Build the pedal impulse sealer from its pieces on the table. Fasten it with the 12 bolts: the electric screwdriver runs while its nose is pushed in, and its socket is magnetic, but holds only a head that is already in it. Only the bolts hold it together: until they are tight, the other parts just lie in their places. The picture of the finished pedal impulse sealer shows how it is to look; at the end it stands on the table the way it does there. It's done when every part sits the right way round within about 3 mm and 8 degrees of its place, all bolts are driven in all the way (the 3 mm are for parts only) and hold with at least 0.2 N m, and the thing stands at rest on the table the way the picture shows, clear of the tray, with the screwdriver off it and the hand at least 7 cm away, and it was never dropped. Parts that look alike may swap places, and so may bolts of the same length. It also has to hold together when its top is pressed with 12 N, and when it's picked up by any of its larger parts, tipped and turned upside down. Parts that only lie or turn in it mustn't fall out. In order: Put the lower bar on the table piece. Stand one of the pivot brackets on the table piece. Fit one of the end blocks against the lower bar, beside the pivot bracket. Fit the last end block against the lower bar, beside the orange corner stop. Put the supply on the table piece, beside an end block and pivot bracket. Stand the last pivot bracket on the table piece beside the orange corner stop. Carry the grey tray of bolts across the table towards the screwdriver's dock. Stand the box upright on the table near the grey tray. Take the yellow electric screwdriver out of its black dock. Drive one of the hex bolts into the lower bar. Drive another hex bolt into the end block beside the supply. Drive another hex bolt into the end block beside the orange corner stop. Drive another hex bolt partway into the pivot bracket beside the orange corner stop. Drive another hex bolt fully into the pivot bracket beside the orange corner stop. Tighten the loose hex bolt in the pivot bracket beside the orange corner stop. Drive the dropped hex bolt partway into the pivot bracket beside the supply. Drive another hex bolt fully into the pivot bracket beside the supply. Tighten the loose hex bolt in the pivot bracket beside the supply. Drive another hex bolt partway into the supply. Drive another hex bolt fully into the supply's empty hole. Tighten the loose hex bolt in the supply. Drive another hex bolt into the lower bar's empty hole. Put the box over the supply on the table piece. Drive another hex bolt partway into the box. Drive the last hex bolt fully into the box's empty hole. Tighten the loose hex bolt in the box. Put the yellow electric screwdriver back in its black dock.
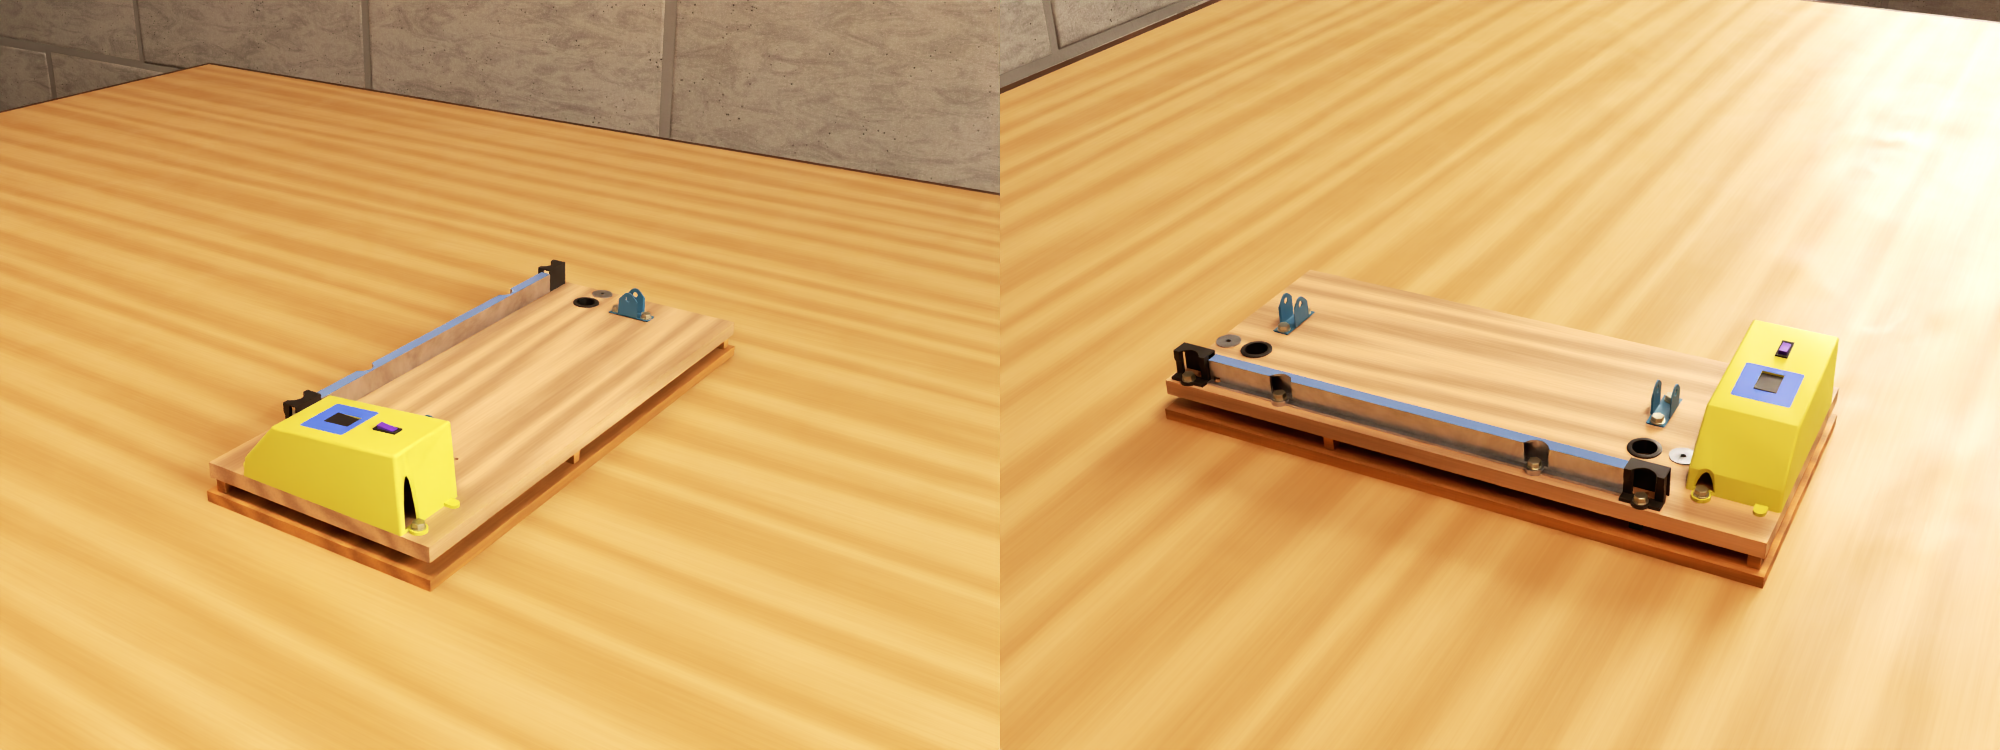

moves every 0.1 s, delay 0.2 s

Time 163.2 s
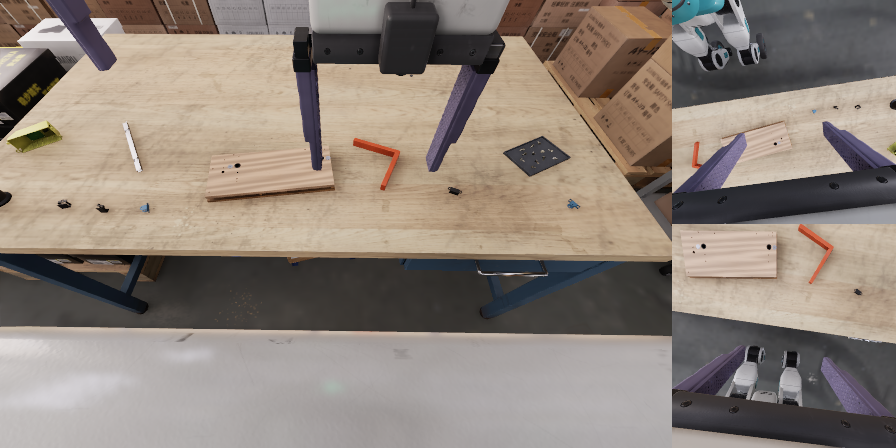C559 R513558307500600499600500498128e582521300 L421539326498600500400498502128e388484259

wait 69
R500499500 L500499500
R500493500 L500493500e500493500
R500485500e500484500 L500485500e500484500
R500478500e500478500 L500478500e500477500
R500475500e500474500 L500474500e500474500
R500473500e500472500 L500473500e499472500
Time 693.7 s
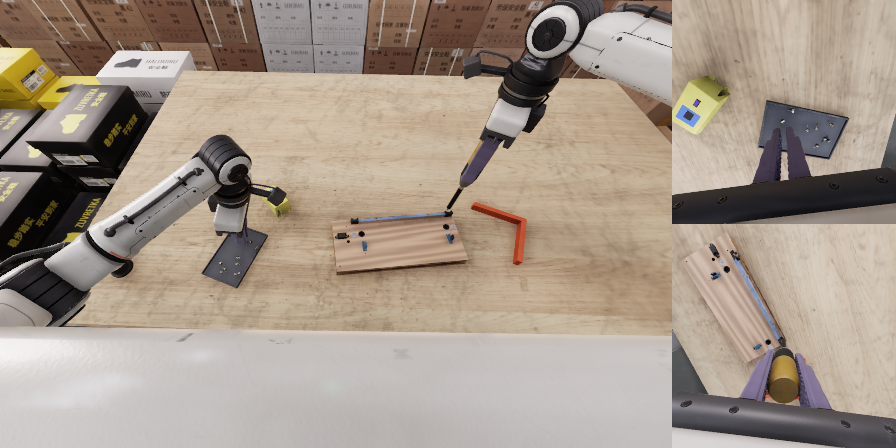C559 R573604344501600499552500586034e615537282 L444642326479598498500498400009e405585273

hold
L500500500
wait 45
R500501500 L500502500
R500503500 L501505500
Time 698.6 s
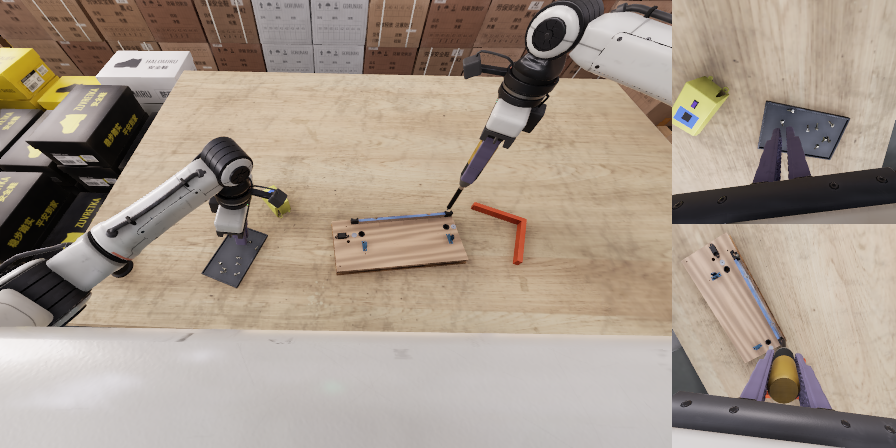C559 R573604344501600499552500586034e615537282 L444642326479598498500498400009e405585273

R500503500 L501507500500499500500
R500503500 L500508500
L500507500
R500500499 L500504500
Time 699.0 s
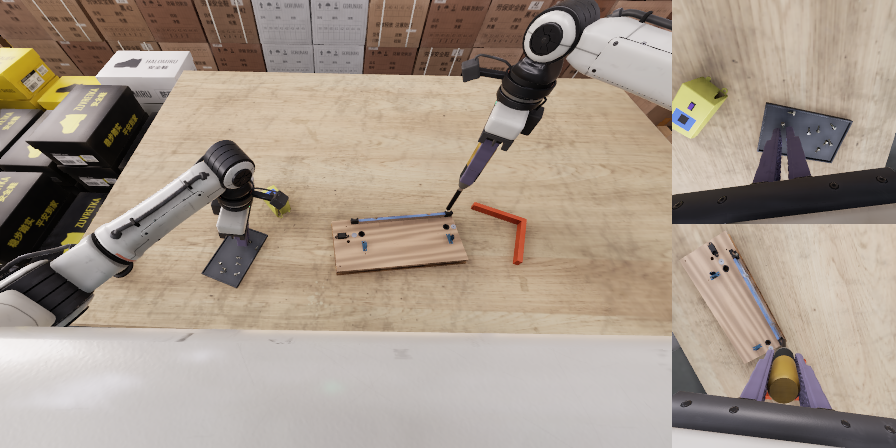C559 R573606344501600499552500585034e614538282 L444645326479598498500498400009e405585273

R500499498
hold
R500500499
R500501500
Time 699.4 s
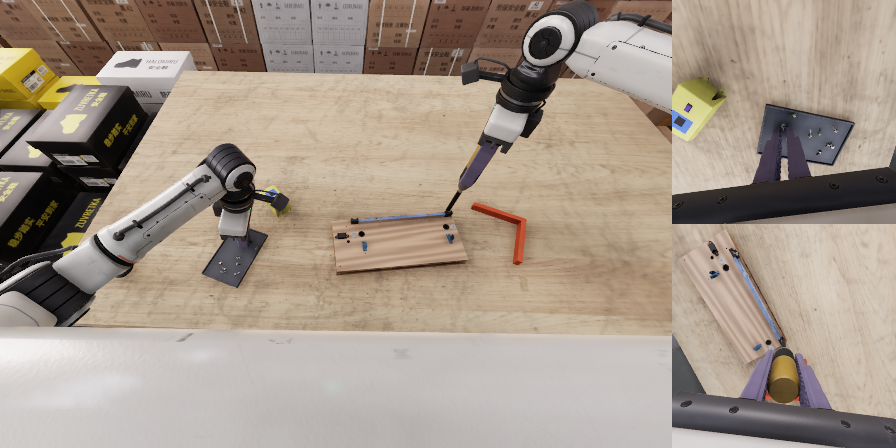C559 R573606344501600499552500586034e615538282 L444646326479598498500498400009e406586272

R500501500
R500501500
hold
hold
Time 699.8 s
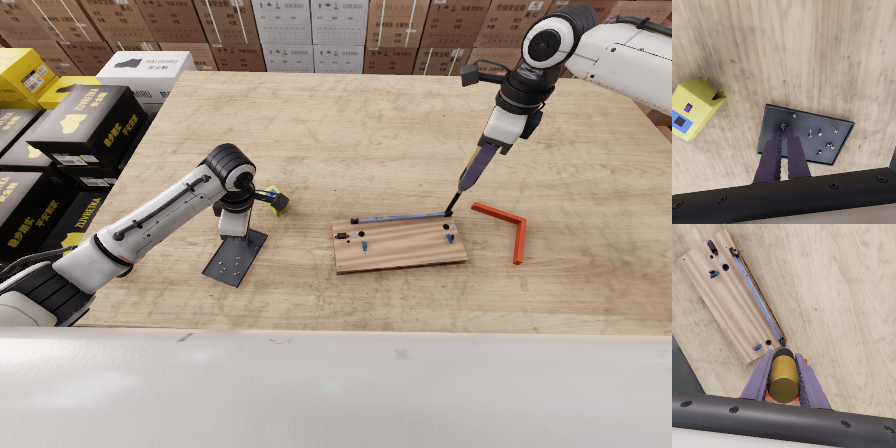C559 R573607344501600499552500585034e615539282 L444646326479598498500498400009e406586272

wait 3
L500501499500500500497
R500500500
R500501500
R500501499
L500501500500500500497
R501500500
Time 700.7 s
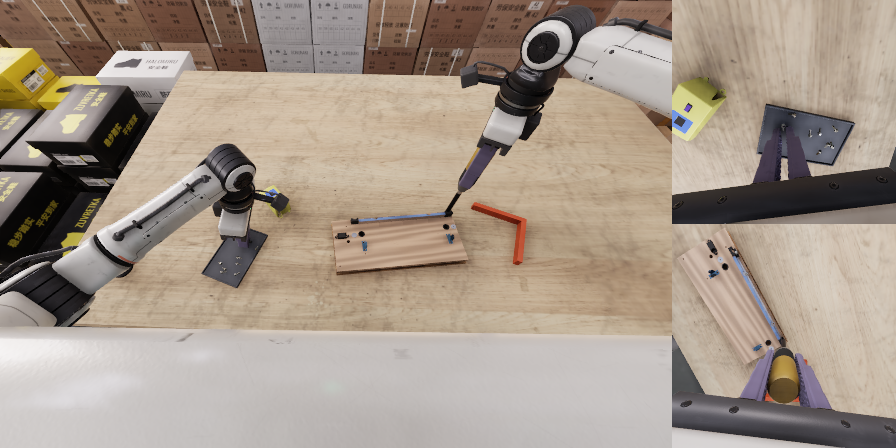C559 R573608344501600499552500585034e615539282 L444646326479598498500498400006e406586272

R501500501
R500500502 L500501500500500500497
R498500502
R498500500
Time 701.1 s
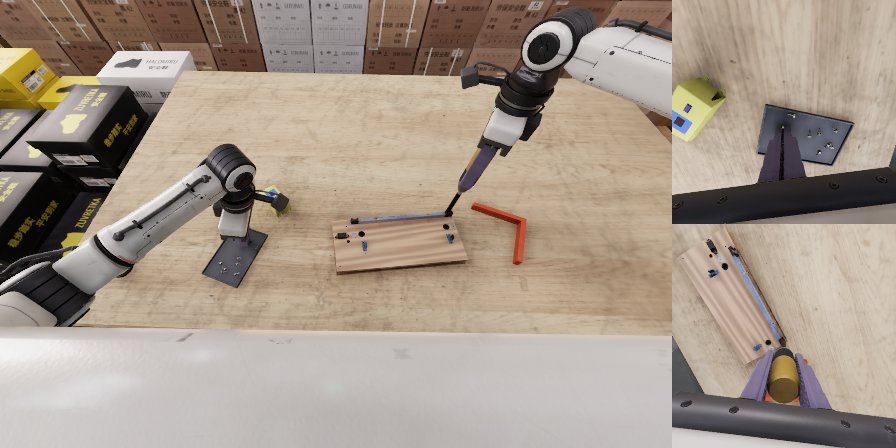C559 R574608344501600499552500585034e615539282 L444646326479598498500498400002e406586272

R498500499 L499501500500500500504
R500500498
R501500498
hold
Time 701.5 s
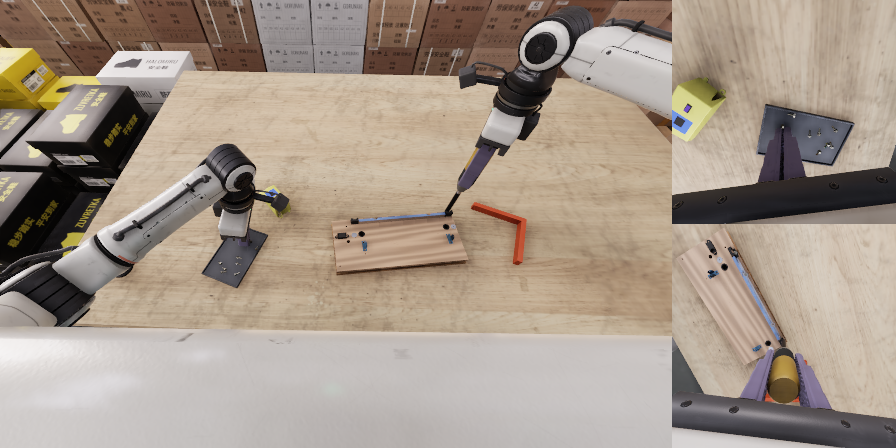C559 R573608344501600499552500585034e615539282 L444646326479598498500498400002e406586272

R500500500
R500500501
hold
hold
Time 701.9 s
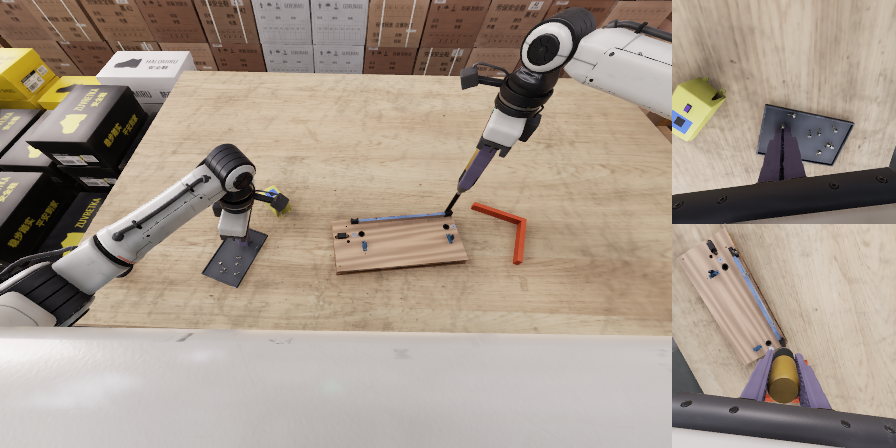C559 R573608344501600499552500585034e615539282 L444646326479598498500498400002e406586272

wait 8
R500502500
R500504500
R500505500 L500501500
hold
hold
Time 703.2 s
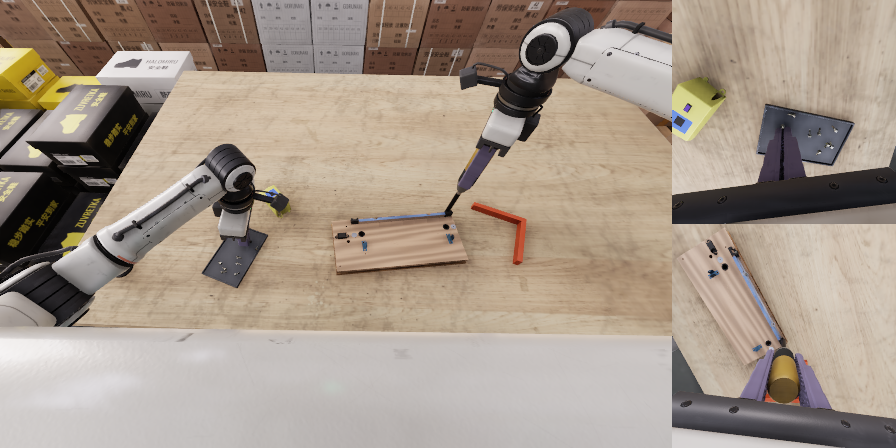C559 R573608344501600499552500585034e615539282 L444646326479598498500498400002e406586272

hold
hold
R500504500
hold
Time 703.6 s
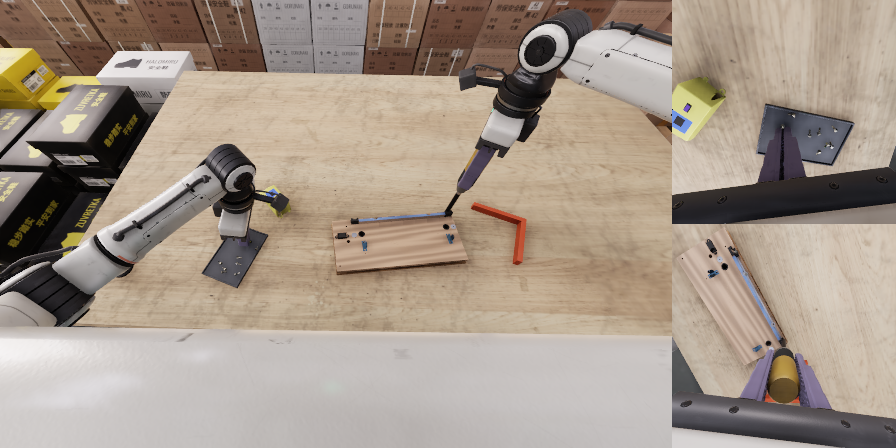C559 R573608344501600499552500585034e615539282 L444646326479598498500498400002e406586272

hold
hold
hold
R500501500
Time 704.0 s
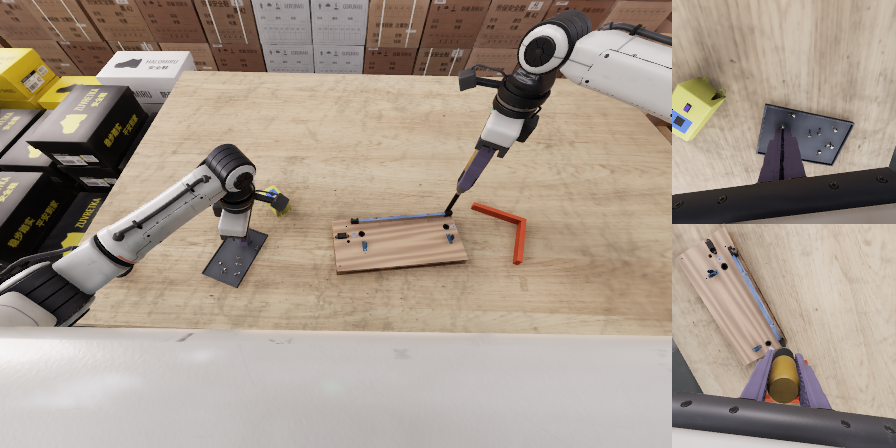C559 R573609344501600499552500585034e615539282 L444646326479598498500498400002e406586272

R500498500
hold
R500499500
hold
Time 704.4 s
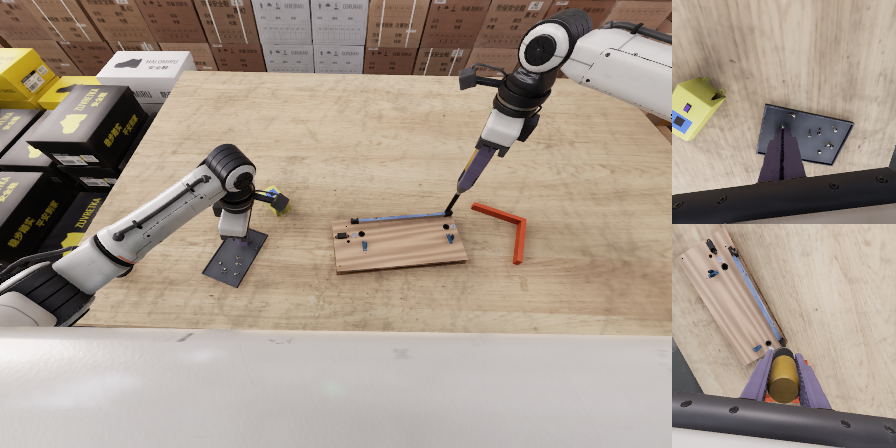C559 R573608344501600499552500586034e615539282 L444646326479598498500498400002e406586272

hold
hold
hold
hold
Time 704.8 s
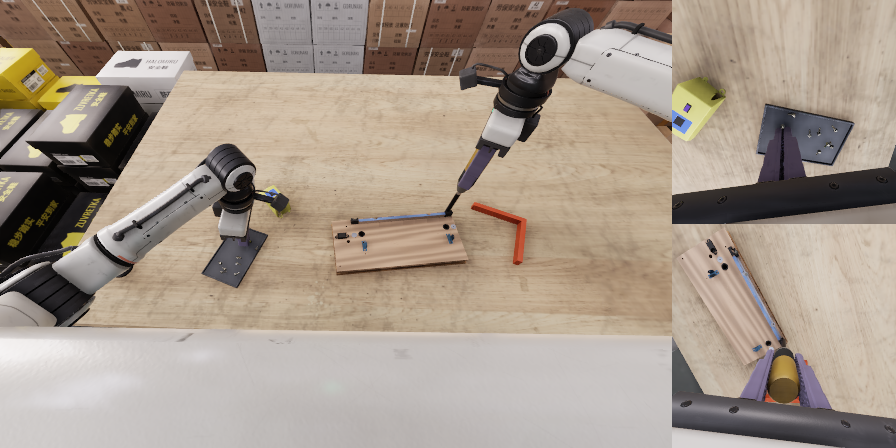C559 R573608344501600499552500585034e615539282 L444646326479598498500498400002e406586272

hold
hold
hold
hold
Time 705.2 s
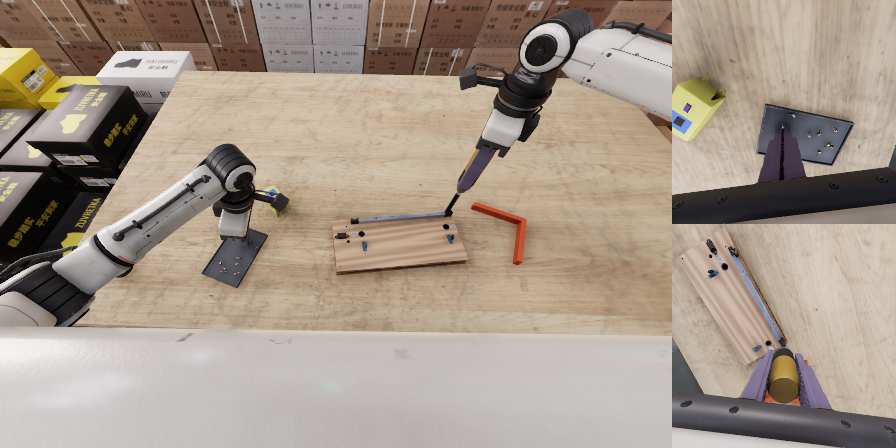C559 R573608344501600499552500585034e615539282 L444646326479598498500498400002e406586272

hold
hold
hold
hold
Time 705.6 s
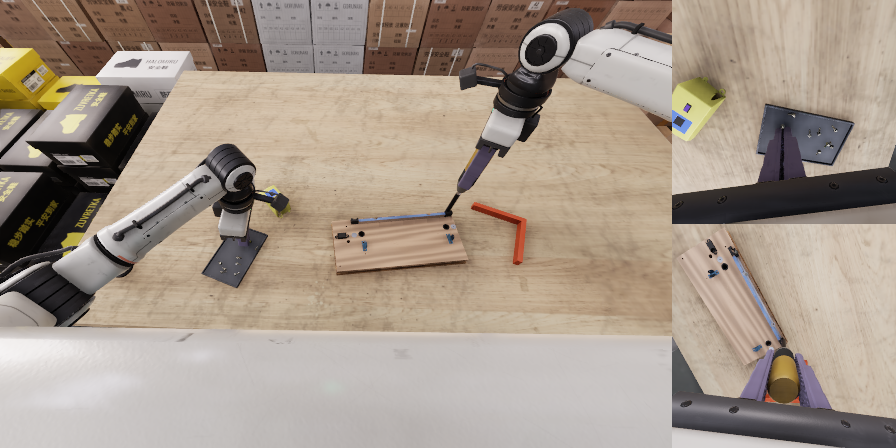C559 R573608344501600499552500585034e615539282 L444646326479598498500498400002e406586272

hold
hold
hold
R500501500
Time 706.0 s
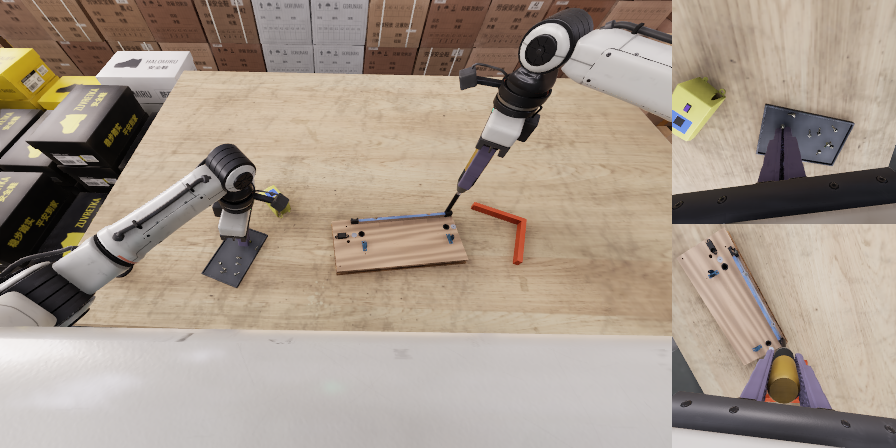C559 R573608344501600499552500585034e615539282 L444646326479598498500498400002e406586272

R500505500
R500506500
hold
hold
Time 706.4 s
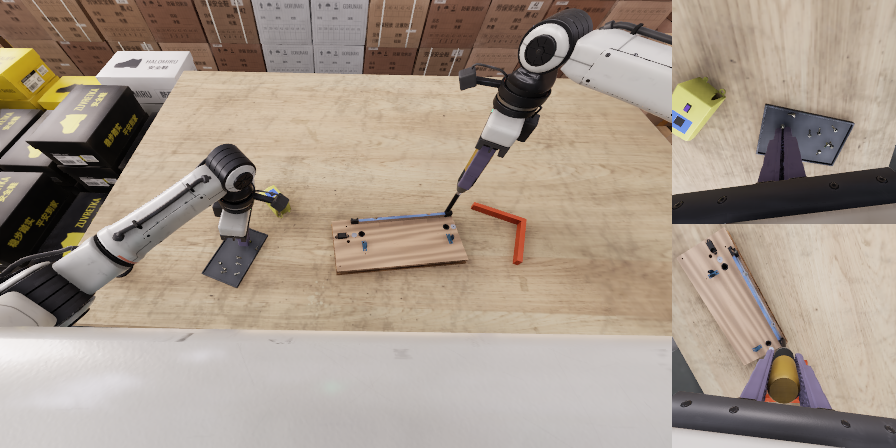C559 R573609344501600499552500585034e615540282 L444646326479598498500498400002e406586272

hold
hold
R500504500
hold
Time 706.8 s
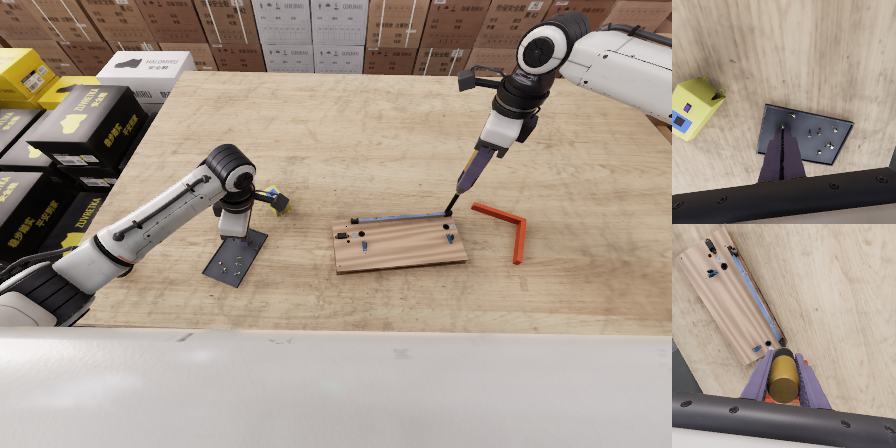C559 R573609344501600499552500586034e615540282 L444646326479598498500498400002e406586272

hold
R501505500
hold
hold
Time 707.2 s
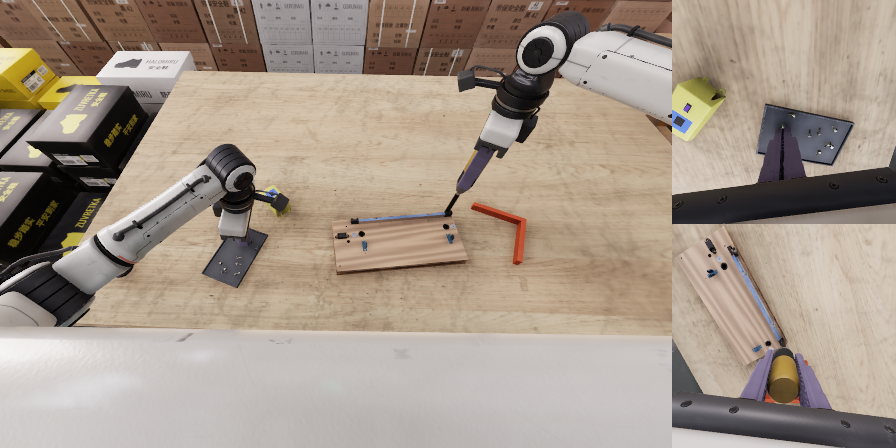C559 R573609344501600499552500586034e615540283 L444646326479598498500498400002e406586272

hold
hold
hold
hold
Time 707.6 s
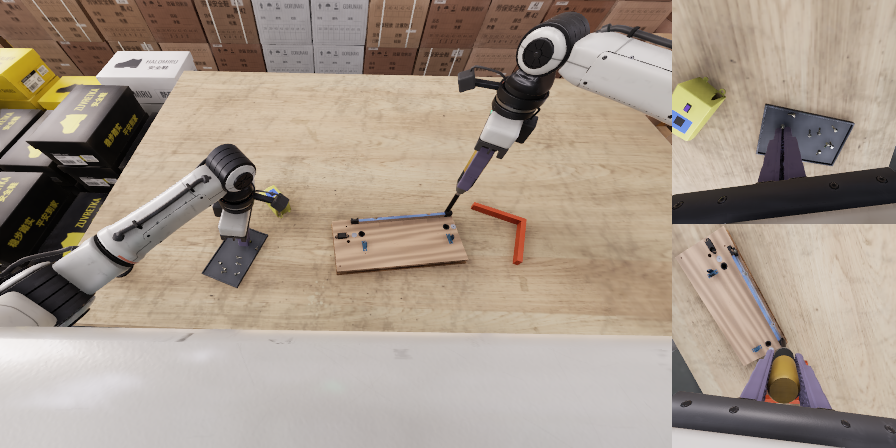C559 R573609344501600499552501586034e615540282 L444646326479598498500498400002e406586272

hold
R500505500
hold
hold
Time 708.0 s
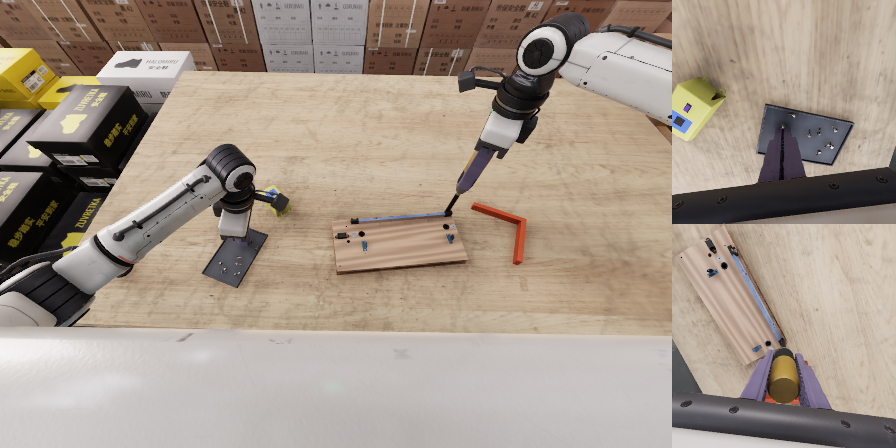C559 R573609344501600499551500586034e615540282 L444646326479598498500498400002e406586272

R501504500
R501501500
R501498500
R500499500
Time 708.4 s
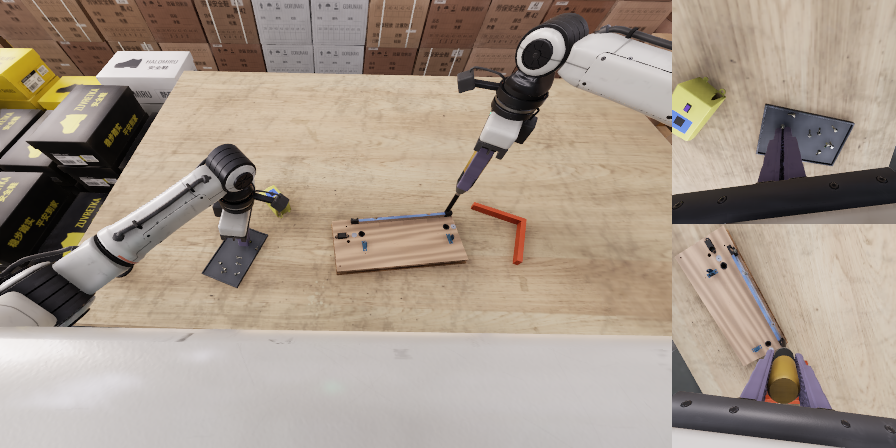C559 R573609344501600499552500586034e615540282 L444646326479598498500498400002e406586272

R500500500
hold
hold
hold
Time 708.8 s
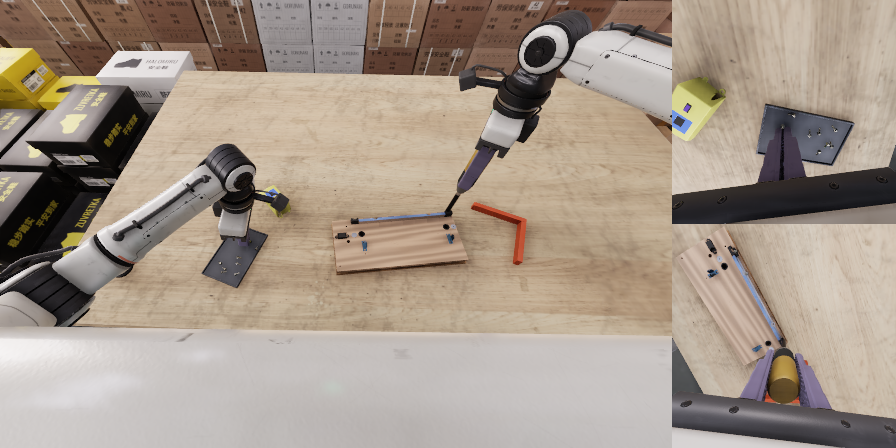C559 R573609344501600499552500586034e615540282 L444646326479598498500498400002e406586272

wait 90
L500500500
L501498500
L502494500501500498500
L511487501502499494500
L522483501502498490500
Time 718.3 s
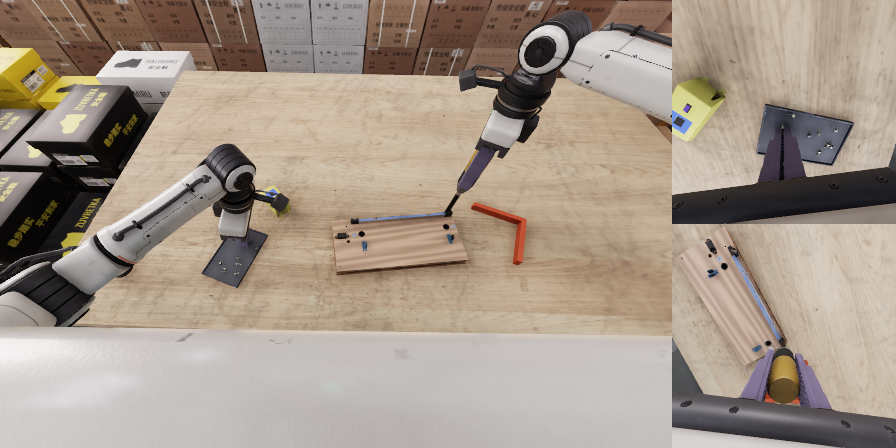C559 R573609344501600499552500586034e615540282 L444646326479598498500498400002e406586272

L535481501503497485500
L546482501504496480500
L552487501505496479500e507509493
L555493501504497480500
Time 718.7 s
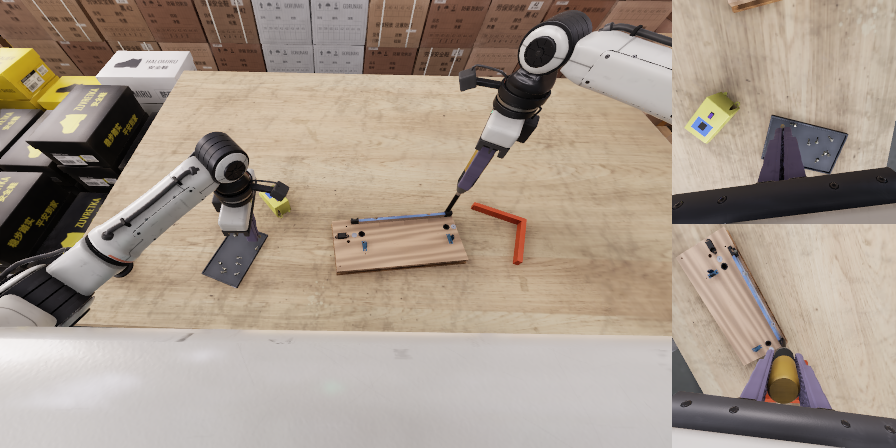C559 R573609344501600499552501585034e615540282 L454639326494600501503501400002e406587271

L556496501504497481500
L555498500504497482500
L554498500503497482500
L555498500503497482500e518513490
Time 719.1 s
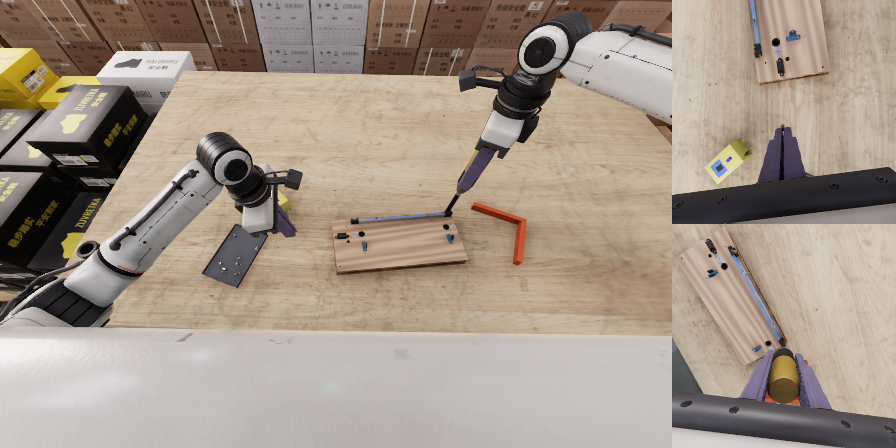C559 R573609344501600499552500586034e615540282 L477635326524597508510505401002e411592268

L555498499503497483500
L555497499503498483500
L554498500502498482500
L553498500502498481500
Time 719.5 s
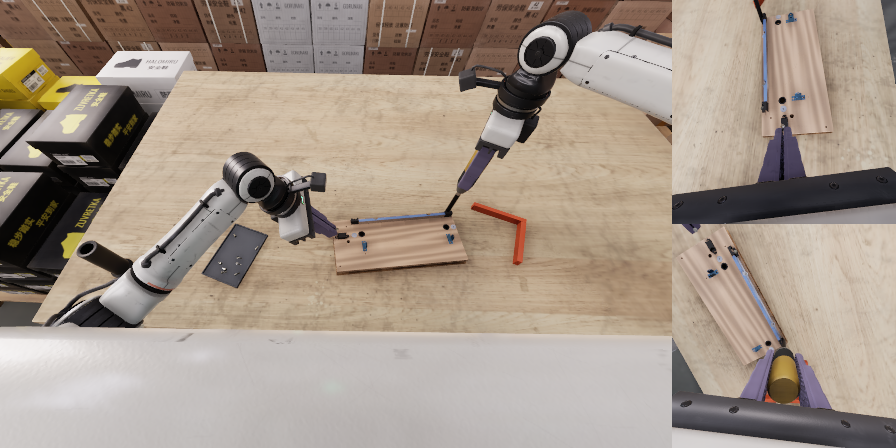C559 R573609344501600499552500586034e615540282 L502634326549586513516506401002e420598264

L553500500503497479500e521511483
L553503500503497478500
L548507499502498479500
L540510499502498481500
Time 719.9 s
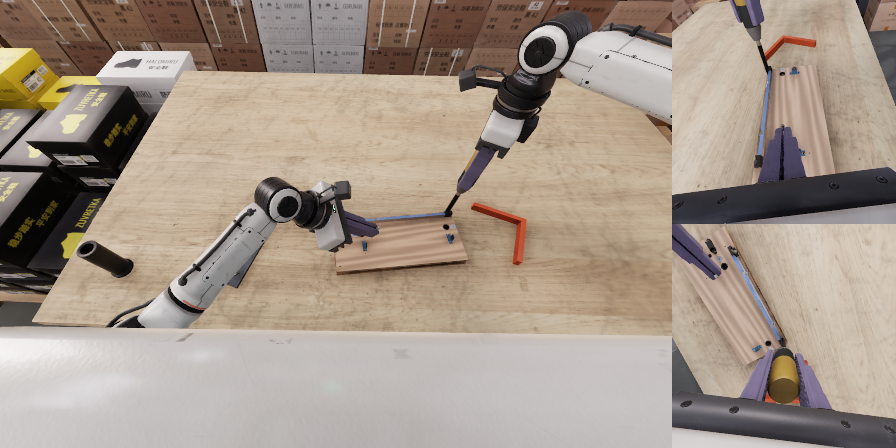C559 R573609344501600499552501586034e615540282 L526634326571568517521504402002e430604258

L526512500502498486500
L512513500501499492500
L504510500
R500499500 L501506500
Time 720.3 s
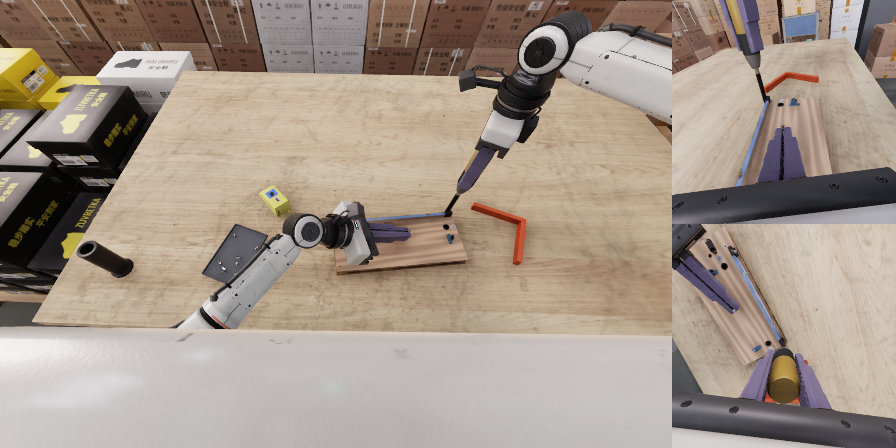C559 R573609344501600499552501586034e615540282 L543638325586546521524500403002e439607251

R500498500
R500495500
R500490500
R500485500
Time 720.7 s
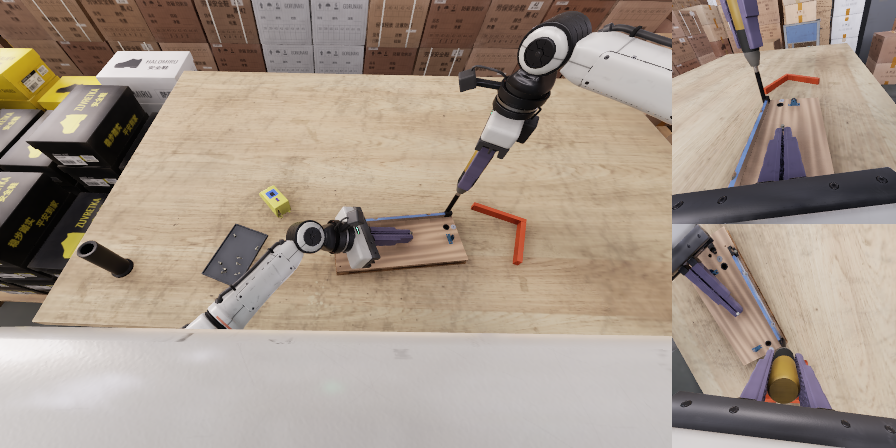C559 R573609344501600499552500586034e615540282 L545640325588543522524499403002e440607251

R499486500500501500500
R497486499500503500500 L499501499
R492482495500507500500 L499498499
R486478490500513500500e500489500 L499495500
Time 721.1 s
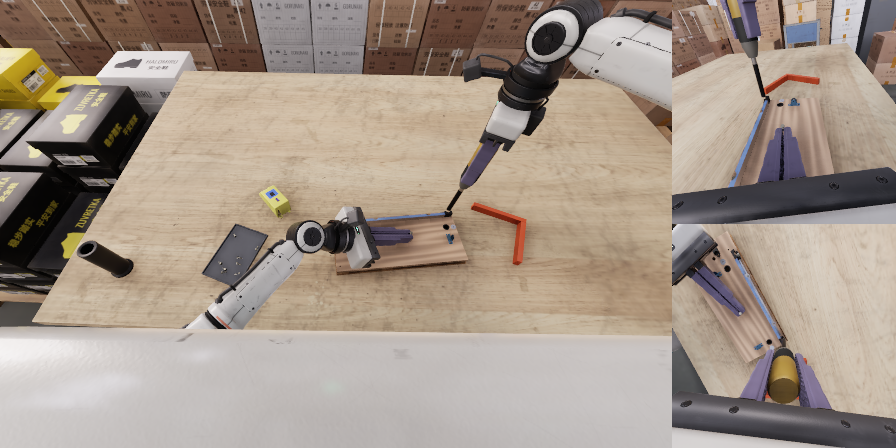C559 R573604344501600499552500585034e615538282 L545640326588543522524499403002e440607251

R477479483500520500500 L500494500e498499502
R468484478500524500500e497493504 L500496500
R463492475499527500500
R461495474500529501500
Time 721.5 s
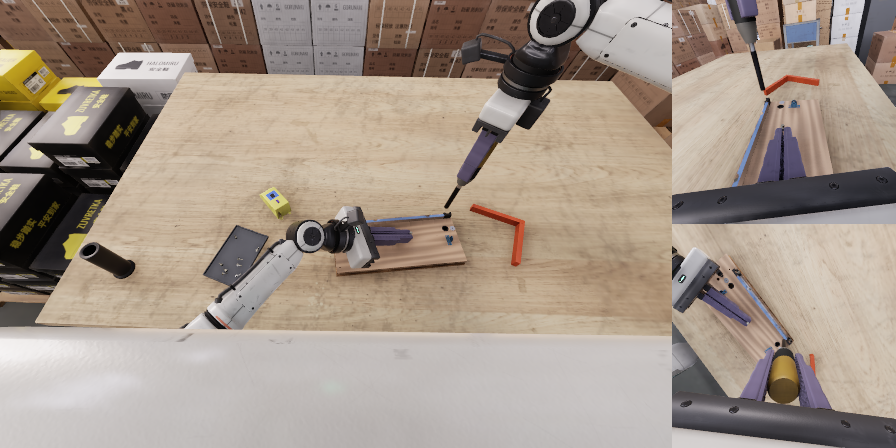C559 R568598340501600499565500576034e615537282 L544640325587543521524499403002e440607251

R466502476500526501500
R474505482499522500500
R484506489499515500500
R493505495500507500500
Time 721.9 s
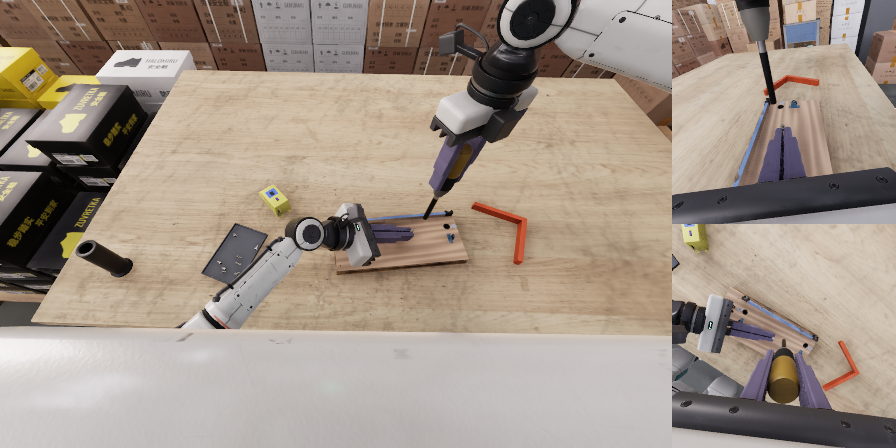C559 R551593328501600500592499540034e612534285 L544637325587544521524499403002e439607251

R498502498500503501500
R499500500
hold
hold
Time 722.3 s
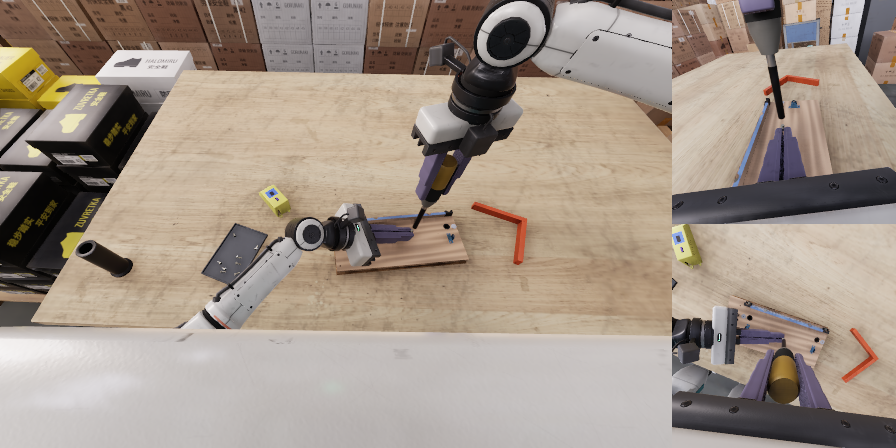C559 R546596325501600499597500525034e610535287 L544637325587544521524499403002e439607251

hold
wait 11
R500502499
R500505499
R500506500
